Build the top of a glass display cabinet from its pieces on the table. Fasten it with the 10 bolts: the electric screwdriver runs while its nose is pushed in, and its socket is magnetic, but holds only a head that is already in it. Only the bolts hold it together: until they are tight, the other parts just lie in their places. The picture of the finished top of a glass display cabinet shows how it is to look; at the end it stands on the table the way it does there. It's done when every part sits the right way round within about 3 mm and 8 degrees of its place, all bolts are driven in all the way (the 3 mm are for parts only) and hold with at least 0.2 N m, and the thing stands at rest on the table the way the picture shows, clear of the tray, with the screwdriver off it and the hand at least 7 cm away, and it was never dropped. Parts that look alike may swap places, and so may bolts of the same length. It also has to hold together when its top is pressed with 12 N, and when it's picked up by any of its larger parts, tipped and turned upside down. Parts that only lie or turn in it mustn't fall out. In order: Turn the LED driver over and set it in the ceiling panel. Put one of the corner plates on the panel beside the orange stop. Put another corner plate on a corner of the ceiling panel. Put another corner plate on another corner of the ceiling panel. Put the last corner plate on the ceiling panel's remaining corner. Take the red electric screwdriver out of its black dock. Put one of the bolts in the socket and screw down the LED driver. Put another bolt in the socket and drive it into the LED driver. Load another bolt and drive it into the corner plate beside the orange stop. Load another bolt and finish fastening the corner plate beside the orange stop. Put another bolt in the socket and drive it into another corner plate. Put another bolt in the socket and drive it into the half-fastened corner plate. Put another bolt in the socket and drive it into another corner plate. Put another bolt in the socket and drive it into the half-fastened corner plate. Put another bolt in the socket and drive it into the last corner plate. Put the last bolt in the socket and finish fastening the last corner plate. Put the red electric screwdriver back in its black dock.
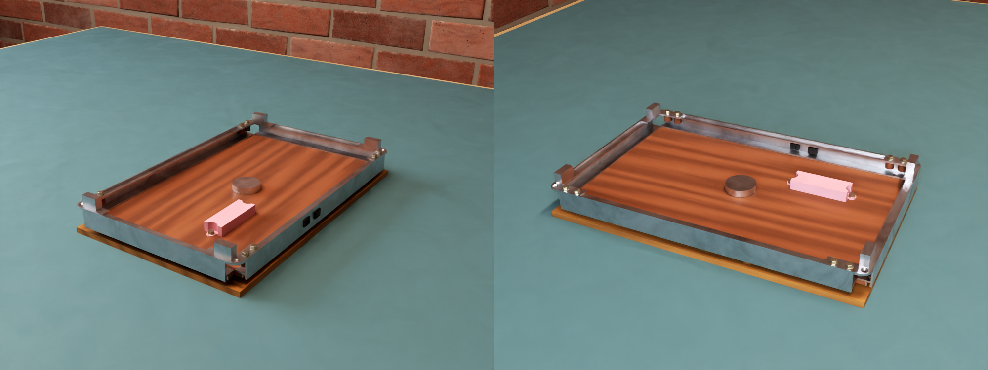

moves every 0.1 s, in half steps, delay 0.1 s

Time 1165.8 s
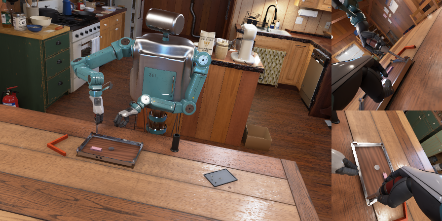C526 R434690590485593535532538413025t516525624i524566625m507566624e394642655 L460710606474591467558542570002t517465607i518440608m506457574e559687654

hold
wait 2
R501500499
hold
R500500497
R500500497
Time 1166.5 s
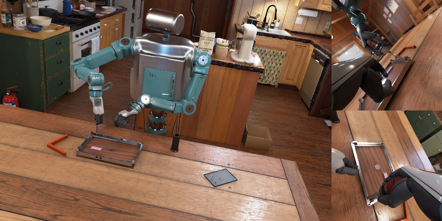C526 R434691590485593535532538413025t516525624i524566625m507566624e394643655 L460710606474591467558542570002t517465607i518440608m506457574e559687654

R500502497
hold
R501500499
R501498501496500498500
R498494510489500497500
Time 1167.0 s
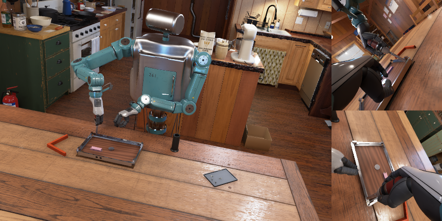C526 R434691590485593534532537413025t516525624i524566625m507565624e394643655 L460710606474591467558542570002t517465607i518440608m506457574e559687654

R493492519481500493500i498487496m499487495
R490490531475500490500
R487492536471500489500
R487494536471500489500
R490496533472500490500
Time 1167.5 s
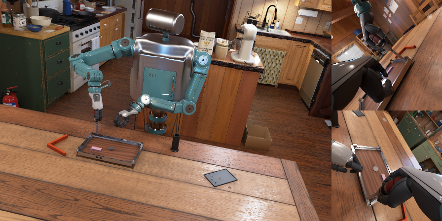C526 R432690596492598516534518408025t516525624i524566625m507566624e387641668 L460710606474591467558542570002t517465607i518440608m506457574e559687654

R492498526479500492500
R495498518488500495500
hold
hold
R500498500501500499500
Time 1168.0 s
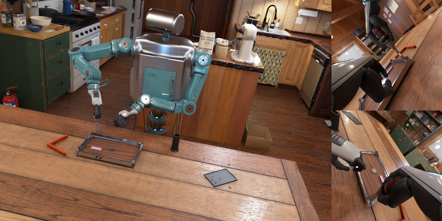C526 R430690600496600502535504406025t516525624i524566625m507566624e382635682 L460710606474591467558542570002t517465607i518440608m506457574e559687654

hold
R501498501
hold
hold
hold
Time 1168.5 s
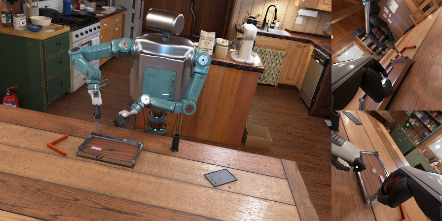C526 R430690600496600503535504406025t516525624i524566625m507566624e382635682 L460710606474591467558542570002t517465607i518440608m506457574e559687654

hold
Rt502533487
R500500500
R500502500
R500504500
R500504500t503533487
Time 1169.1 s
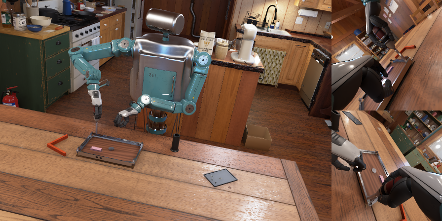C526 R430690600497600503535504406025t515525624i524566625m507566624e382635682 L460710606474591467558542570002t517465607i518440608m506457574e559687654

hold
hold
R501504501
hold
hold
R500504500
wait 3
R499508501
R499512501
R500514503
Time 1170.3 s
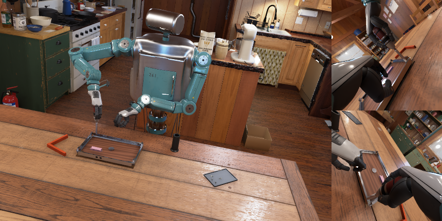C526 R430691600497600503535504406025t515525624i524566625m507566624e382635682 L460710606474591467558542570002t517465607i518440608m506457574e559687654

R500514503
hold
R499512501
hold
R500512503
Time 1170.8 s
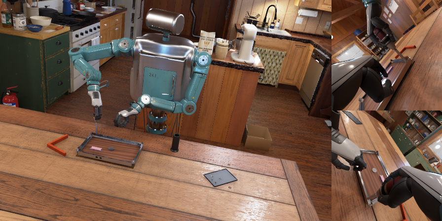C526 R430691600497600502535503406025t515525624i524566625m507565624e382635682 L460710606474591467558542570002t517465607i518440608m506457574e559687654

hold
R499512501
hold
hold
hold
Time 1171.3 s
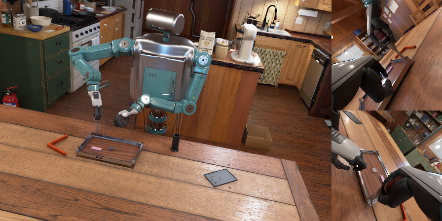C526 R430691600497600502535504406025t515525624i524566625m507566624e382635682 L460710606474591467558542570002t517465607i518440608m506457574e559687654

Rt504533487
hold
hold
hold
R499512501
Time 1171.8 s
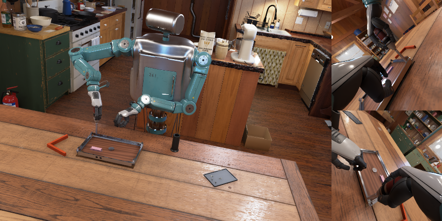C526 R430692600497600503535504406025t516525624i524566625m507565624e382635682 L460710606474591467558542570002t517465607i518440608m506457574e559687654

hold
hold
hold
hold
R500512503
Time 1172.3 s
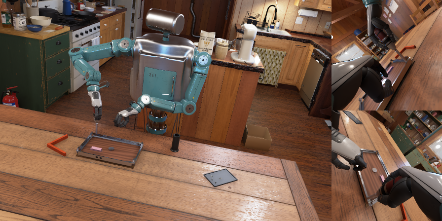C526 R430692600497600503535504406025t516525624i524566625m507565624e382636682 L460710606474591467558542570002t517465607i518440608m506457574e559687654

hold
hold
hold
hold
hold
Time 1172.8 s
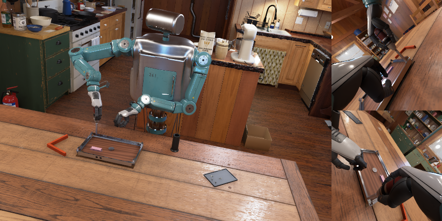C526 R430692600497600502535504406025t516525624i524566625m507565624e382636682 L460710606474591467558542570002t517465607i518440608m506457574e559687654

hold
Rm499486494
Rt511533488i498490497m498485494
Ri498488496m499486494
Rm499487495
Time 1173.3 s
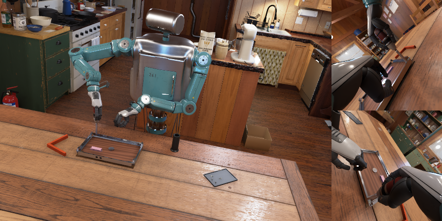C526 R430692600497600502535503406025t515525624i524565625m506565624e382636682 L460710606474591467558542570002t517465607i518440608m506457574e559687654

hold
hold
hold
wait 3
R499506501
R499502501
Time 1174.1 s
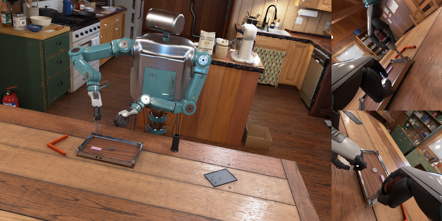C526 R430692600497600502535503406025t516525624i524565625m505565624e382636682 L460710606474591467558542570002t517465607i518440608m506457574e559687654

R500500500503500500500
R502500496507500502500
R505502485512500505500
R508504476519500507500t504533487
R510506472525500510500
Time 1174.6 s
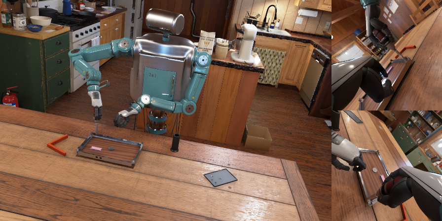C526 R431691599495600507535508407025t516525624i524566625m505565624e383637678 L460710606474591467558542570002t517465607i518440608m506457574e559687654

R510508472526502508500
R511508474525500510500
R510508475524500508500
R508510476521500508500t503533487
R508510479517500507500
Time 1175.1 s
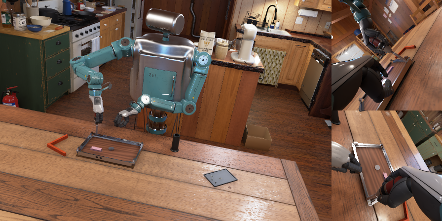C526 R433692593488595529533531411025t516525624i524566625m505565624e391643661 L460710606474591467558542570002t517465607i518440608m506457574e559687654

R508506482512500505500
R505504485508500503500
R502500490504500502500
R502496493
R502492496
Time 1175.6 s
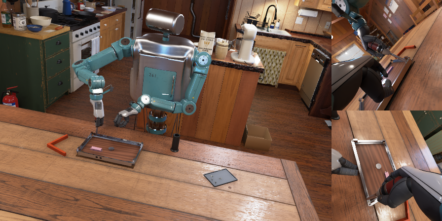C526 R434693589483590540531543415025t516525624i524566625m505565624e397644651 L460710606474591467558542570002t517465607i518440608m506457574e559687654

R500488497i498486496
R499484499t502533487
R500486500
R500492500
R500496500
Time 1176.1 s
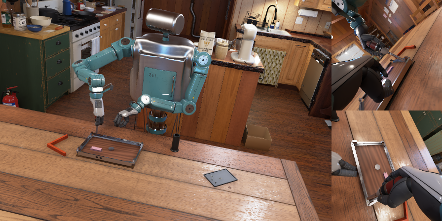C526 R434691588484591539531542415025t516525624i524566625m505565624e397644651 L460710606474591467558542570002t517465607i518440608m506457574e559687654

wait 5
Rt502533487
hold
hold
hold
hold
Rt501533487
hold
hold
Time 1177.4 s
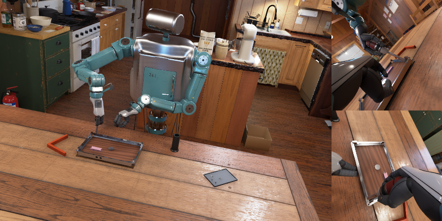C526 R434691588484591539531542415025t515525624i524566625m505565624e397644651 L460710606474591467558542570002t517465607i518440608m506457574e559687654

hold
hold
hold
hold
hold
Ri498486495
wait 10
Rt503533487
hold
hold
hold
hold
hold
hold
Rm501487494
hold
hold
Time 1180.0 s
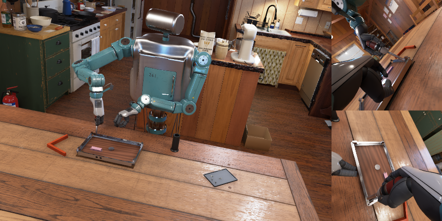C526 R434691588484591539531542415025t515525624i524566625m506566624e397644651 L460710606474591467558542570002t517465607i518440608m506457574e559687654

hold
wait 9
Rt504533487
hold
hold
hold
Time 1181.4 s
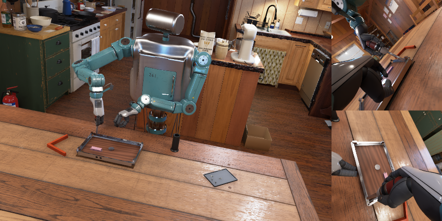C526 R434691588484591539531542415025t516525624i524566625m507566624e397644651 L460710606474591467558542570002t517465607i518440608m506457574e559687654

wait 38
Rt504533487
hold
hold
hold
hold
hold
Rt503533487
hold
hold
hold
hold
hold
hold
hold
hold
hold
Rt502533487
hold
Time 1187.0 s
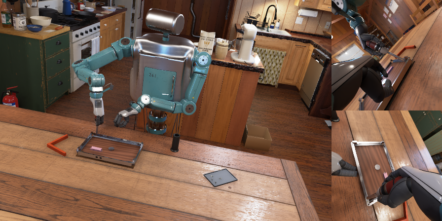C526 R434691588484591539531542415025t517525624i524566625m507566624e397644651 L460710606474591467558542570002t517465607i518440608m506457574e559687654

hold
hold
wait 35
R500496500 L500498500
R507480499 L506482495501502499500e507494478
R517456501499498499500 L516464488504502499500t500499500i500502500e515490457
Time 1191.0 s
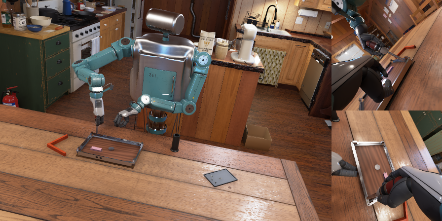C526 R434690589484590539531543415025t516525624i524566625m507566624e397643651 L460709606474591467558542570002t517465607i518440608m506457574e559687654

R536444498496494498500 L537462478510502496500t500496500i500505500
R554446497494492497500e510484475 L555470469514502495500i500506500e542490454
R573450494493490495500 L574480457517504495500i501506500
R585452493492490494500 L589490449520504495500t500498500i501505499
R592454492490488492500 L596496445523506495500
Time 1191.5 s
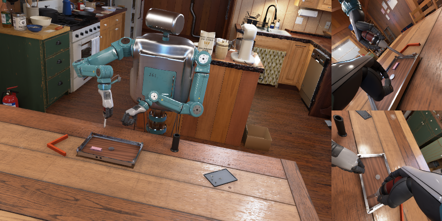C526 R450676587484593533539536415025t516525624i524566625m507566624e401640644 L477702597477595480562530573000t517461607i519447608m506457574e572684641

R592454495489486494500 L595496447521506497500t500497499
R592456495489486494500 L596498448519506497500t500496500
R594458493490488492500 L596502451519506497500t500498499i500503499m500500499
R594460496490488492500 L599504451517506498500t501497498i501505498m500500497e585458469
R592460498490486492500 L601504454517504498500
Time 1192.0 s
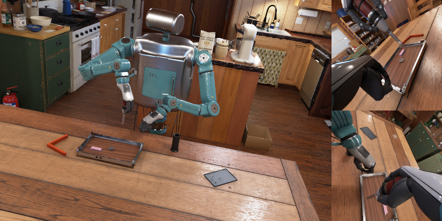C526 R473666585486596523549527417025t516525624i524566625m507566624e410639635 L500702586479598497566517573000t517460607i519448608m506457574e590678633

R592458500488486492500 L601506457516504499500m500500497
R592454500488488492500 L598508460513506499500t500496498m500500497
R592454500490488492500 L600512461513506499500i500503498m500500497
R591454502490486492500 L600514461511506501500m500500497
R588454504489486494500 L601518463511506501500m500500497
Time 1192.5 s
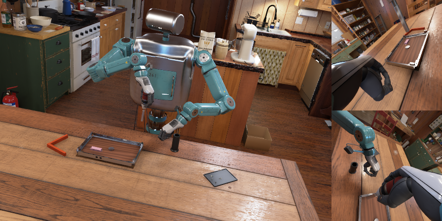C526 R497655585490599513561516422025t516525624i524566625m507566624e425636624 L527704575480597510570507571000t517460606i520449608m506457569e610666630

R583454506489488494500e555470474 L600520464510508502500m500500497
R575456505492490494500 L598522468510508502500
R566462502492490494500 L598524471508506500500m500499498
R558468502493492495500 L599528472507506502500
R548472502493494495500 L599532478507506502500
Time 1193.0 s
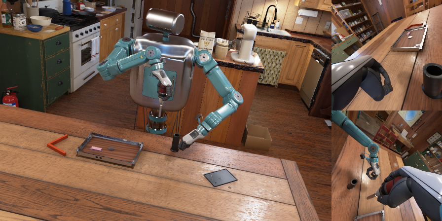C526 R518644585495600503569506428025t516525624i524566625m507566624e439629618 L553710567479596520574502567000t517460606i519449608m506456565e620658631

R530482503 L590530480504506502500
R511492501499498499500 L577524484503506500500
L564522488503506500500
L554522489503504500500
L534516490
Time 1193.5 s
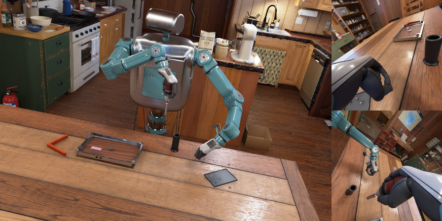C526 R523641586496600501571504429025t516525624i524566625m507566624e445627617 L576717562478594525578501563000t517460606i519449608m506456564e620657630

hold
hold
hold
hold
hold
B503503500
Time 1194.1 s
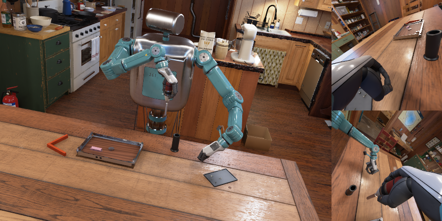C526 R523641586496600501571504429025t516525624i524566625m507566624e445627617 L577718562479594525578501563000t517460606i519449608m506456564e620657630

B511512500
B521524500
R506500495 L504504496 B529534500
B535540500
B536542500
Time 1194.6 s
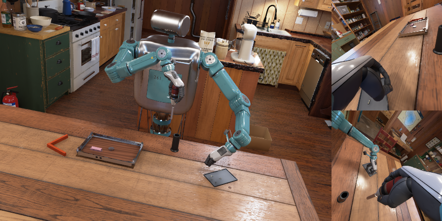C526 R535641571496600501571504429025t516525624i524566625m507566624e456627602 L589718547479594525578501563000t517460606i519449608m506456564e632657615

B534540500
B529533500
B520523500
L497498503500502500500 B510512500
hold
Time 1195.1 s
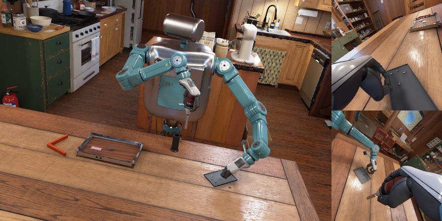C526 R549642555496600502571504429025t516525624i524566625m507566624e470627586 L603718531479594526578501563000t517460606i519449608m506456564e645657599

hold
L499498501
hold
Ri497487496
hold
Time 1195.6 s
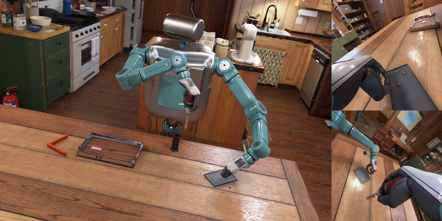C526 R548641556496600501571504429025t516525624i524566625m507566624e470627586 L603718531479594526578501562000t517460606i519449608m506456564e645657599

hold
hold
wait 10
L500502500
L500510500
L500518500
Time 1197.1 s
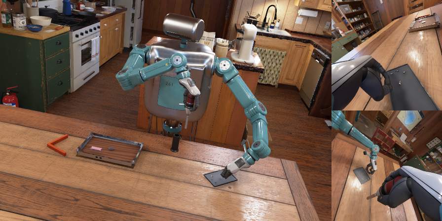C526 R548641556496600501571504429025t516525624i523566625m507566624e470627586 L603718531479594525578501562000t517460606i519449608m506456564e645657599

L500524500
L500522500
L500514500
Rt502533487
hold
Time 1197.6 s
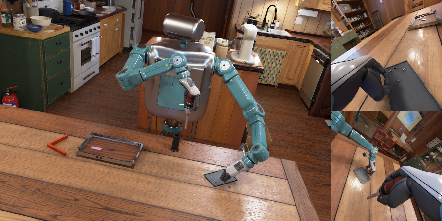C526 R548641556496600501571504429025t516525624i523566625m507566624e470627586 L603723531479594526578501562000t517460606i519449608m506456564e642659598

hold
Rm499487494
hold
hold
Ri499487496
hold
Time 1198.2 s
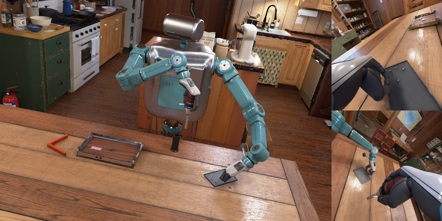C526 R548641556496600501571504429025t516525624i523566625m506566624e470627586 L603723531479594526578501562000t517460606i519449608m506456564e642659598

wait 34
Rm499487495
hold
hold
hold
hold
hold
